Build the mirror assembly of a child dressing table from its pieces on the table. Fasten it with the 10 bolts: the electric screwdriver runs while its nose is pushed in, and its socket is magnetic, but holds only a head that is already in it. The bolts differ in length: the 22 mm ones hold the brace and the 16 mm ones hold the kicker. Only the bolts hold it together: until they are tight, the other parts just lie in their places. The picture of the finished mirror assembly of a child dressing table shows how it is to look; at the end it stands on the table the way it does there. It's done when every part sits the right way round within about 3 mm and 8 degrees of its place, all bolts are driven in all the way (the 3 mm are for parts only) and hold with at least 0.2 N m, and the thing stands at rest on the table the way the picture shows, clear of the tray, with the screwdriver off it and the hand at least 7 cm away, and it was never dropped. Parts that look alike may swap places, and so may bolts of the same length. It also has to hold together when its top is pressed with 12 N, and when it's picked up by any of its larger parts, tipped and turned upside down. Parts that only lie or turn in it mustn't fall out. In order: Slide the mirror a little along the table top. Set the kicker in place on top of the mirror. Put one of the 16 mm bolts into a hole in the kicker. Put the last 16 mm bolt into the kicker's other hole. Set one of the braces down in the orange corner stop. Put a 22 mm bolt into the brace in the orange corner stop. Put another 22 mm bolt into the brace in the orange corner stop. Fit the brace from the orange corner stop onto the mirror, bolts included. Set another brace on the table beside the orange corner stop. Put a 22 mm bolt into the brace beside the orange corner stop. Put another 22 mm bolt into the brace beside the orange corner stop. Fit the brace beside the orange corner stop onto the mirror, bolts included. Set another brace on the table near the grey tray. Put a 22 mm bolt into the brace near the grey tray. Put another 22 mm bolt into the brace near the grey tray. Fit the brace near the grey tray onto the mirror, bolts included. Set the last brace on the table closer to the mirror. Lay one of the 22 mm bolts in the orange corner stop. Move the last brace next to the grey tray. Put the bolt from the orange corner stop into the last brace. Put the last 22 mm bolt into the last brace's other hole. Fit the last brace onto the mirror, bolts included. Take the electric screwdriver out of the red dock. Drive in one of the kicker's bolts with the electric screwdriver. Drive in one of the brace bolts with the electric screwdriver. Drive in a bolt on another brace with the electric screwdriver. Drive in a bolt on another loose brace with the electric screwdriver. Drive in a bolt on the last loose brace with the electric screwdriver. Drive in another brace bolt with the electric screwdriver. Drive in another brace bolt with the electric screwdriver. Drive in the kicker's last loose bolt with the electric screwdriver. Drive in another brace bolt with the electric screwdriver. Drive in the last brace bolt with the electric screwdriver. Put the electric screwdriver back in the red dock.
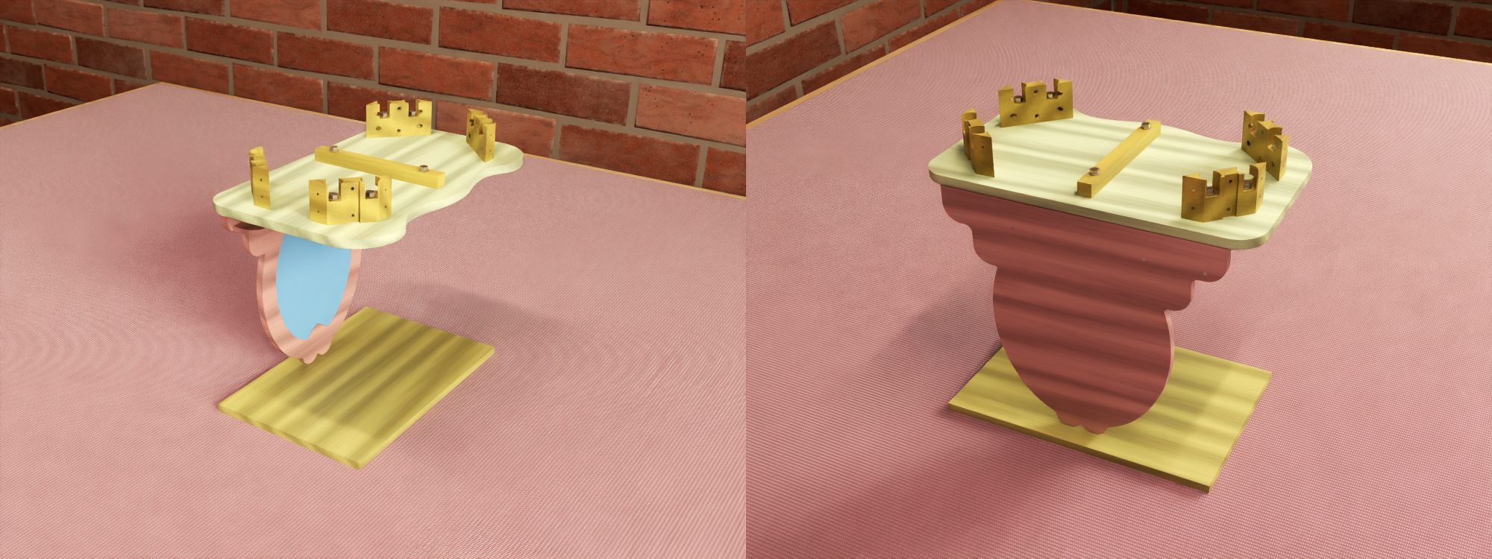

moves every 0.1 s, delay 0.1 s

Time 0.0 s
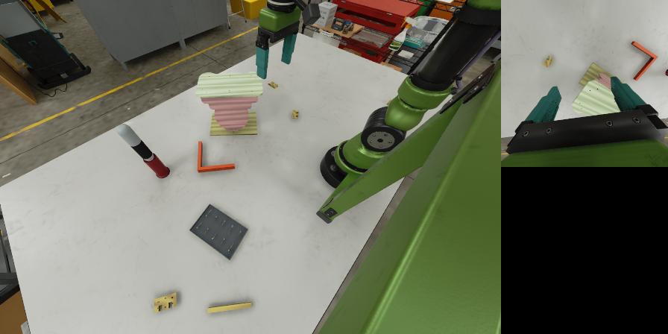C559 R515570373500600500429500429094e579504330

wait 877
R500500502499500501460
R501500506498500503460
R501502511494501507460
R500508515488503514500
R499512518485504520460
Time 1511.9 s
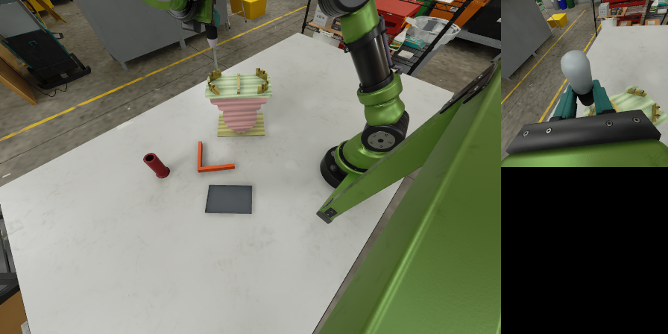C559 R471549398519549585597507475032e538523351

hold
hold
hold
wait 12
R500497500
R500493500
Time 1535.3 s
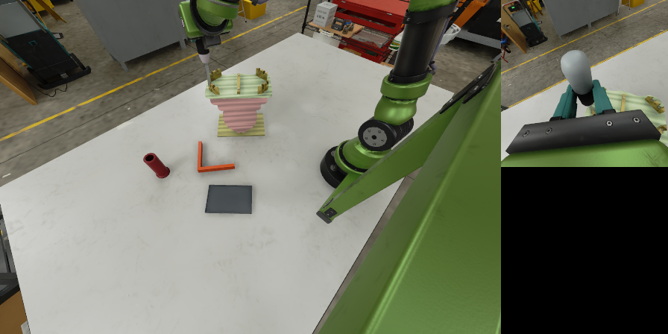C559 R466551381462551577590502543032e564508344

R505501508494501502500e507499504
R507499511491501506500
R509500512491500508500
R509502511492500508500
R509502510493500507500
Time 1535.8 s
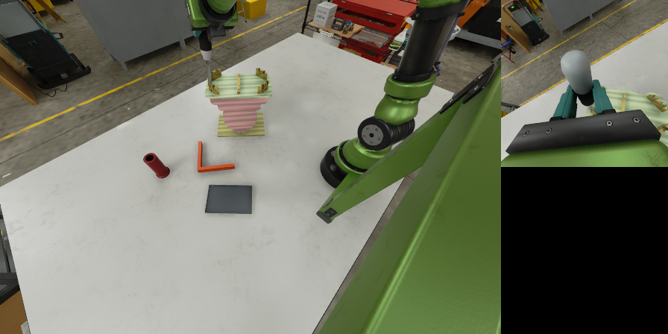C559 R468551385458556571590513542032e569507344

R507502507494501506500
hold
hold
R499501499500500500500
R498499498501500498500
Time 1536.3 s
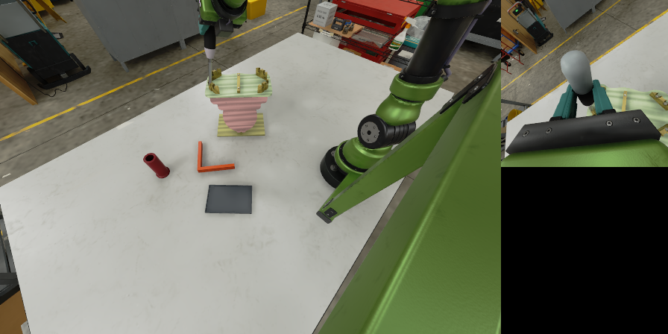C559 R471551388454558567588523541032e574505340

R497498498502501498500
R496498498503500498500
R496497498503500498500
R496497498503500498500
R496497498503500498500
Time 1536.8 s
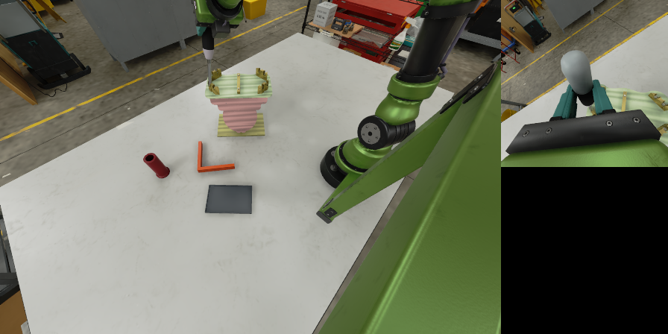C559 R469551386457558569590518541032e571506343

R496497498503500499500
R496497497502499499500
R496498497502500499500
R497498497502500499500
R497498496503500498500
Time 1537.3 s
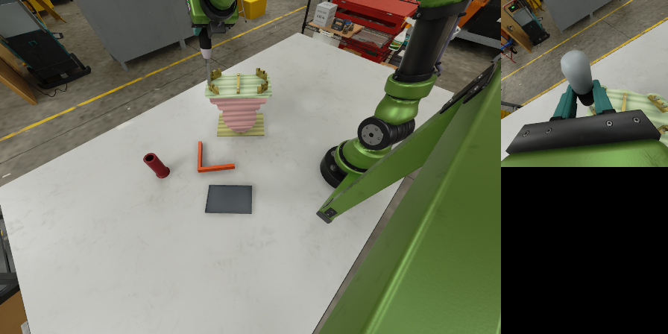C559 R468550385459557572590513542032e568507345

R496498496503500498500
R497498496503500498500
R498498498
hold
hold
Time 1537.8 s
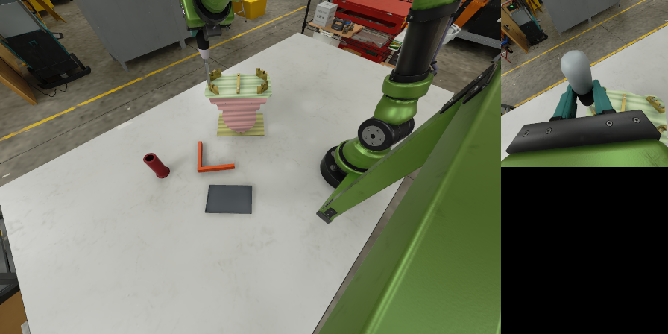C559 R466550383461555574590507542032e565508345

hold
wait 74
R500495500
R501490500
R498487497500499501500
R493487491501497500500
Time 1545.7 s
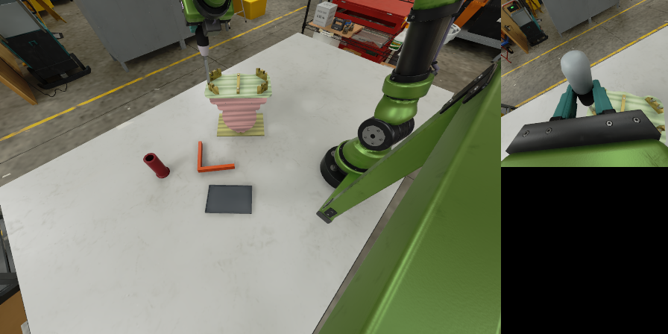C559 R466547384461555574590508542032e566508345

R485491481501494500500
R477496472501490499500
R471501465501487499500e484506507
R468506461502485500500
R467510460502485500500
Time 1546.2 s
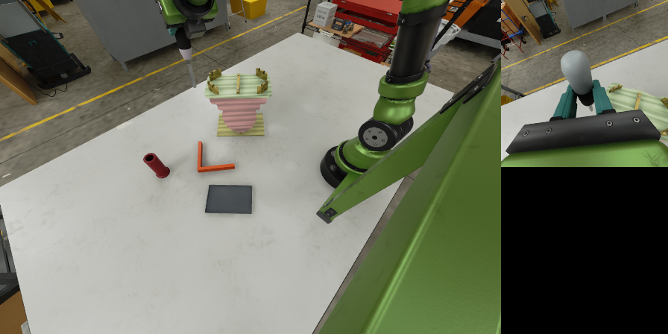C559 R455545370450554567582506557032e561509346

R467512460502485500500
R467513461501484500500e476512506
R467514462501484500500
R467516463501484499500
R467519463502485499500
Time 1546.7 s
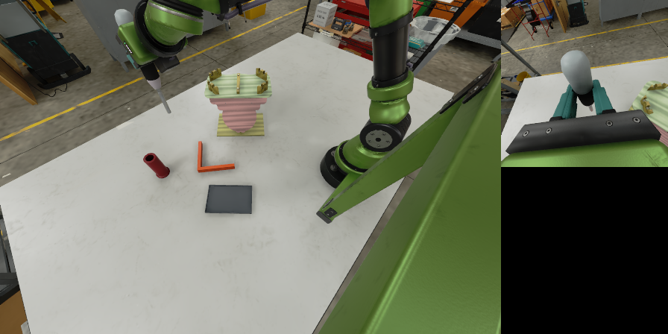C559 R437552349433553552563503578032e549515348

R469520464502485500500
R472521463501485500500e476518502
R475521467501486500500
R479521472501488500500
R485520481501491500500
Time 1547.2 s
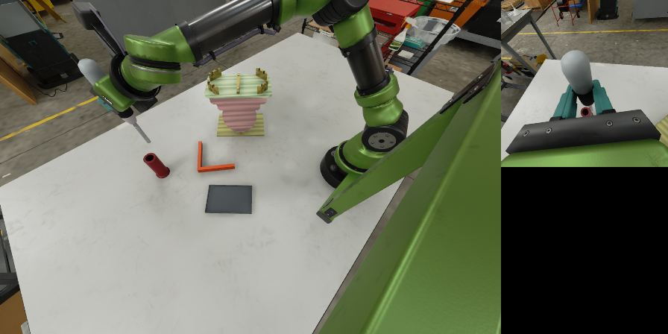C559 R422564330422553534540500592032e535524348

R491520490
R496517497500498500500
R499512499
R500507501
hold
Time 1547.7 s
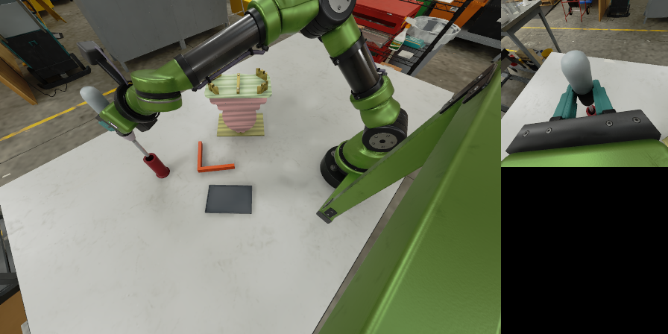C559 R418573326420553529534500594032e530529348

hold
hold
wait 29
R500503499
R500509499
R500518500e494507503
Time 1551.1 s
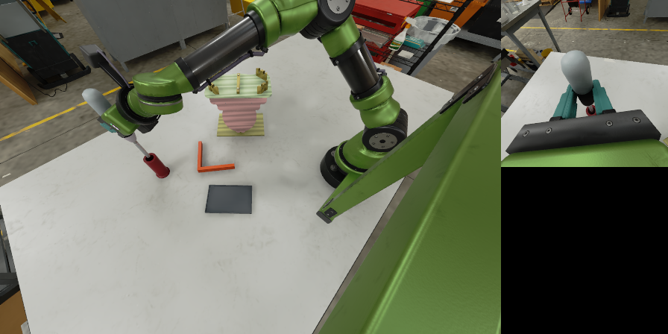C559 R418574326420553529534500594032e530529348

R500525500
R500529500
R501529499
R501527500
R500524500e492511503
